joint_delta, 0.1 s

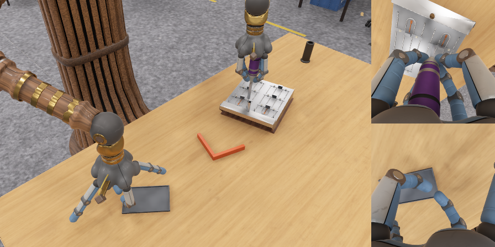R joints 53 83 -113 82 86 -66 -140, 724 -411 817, 0 0 -100, -99 15 0, 13, tips 0 -16 163, 146 0 158, 0 16 163, -146 0 157. L joints 49 70 -89 104 67 -94 134, 691 231 935, 7 1 -100, -15 -99 -3, 16, tips 0 18 176, 22 -3 178, -4 -17 176, -15 2 177. Torso joints 367. Base. Camera 1260 -660 1630, -53 51 -68, 69 72 0

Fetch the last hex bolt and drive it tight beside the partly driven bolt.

R500500500500500500500501t500500500i499500500m500500500r499500499 L497500502500500499502485t502484490i466503476m509522486r516498491 B500500500
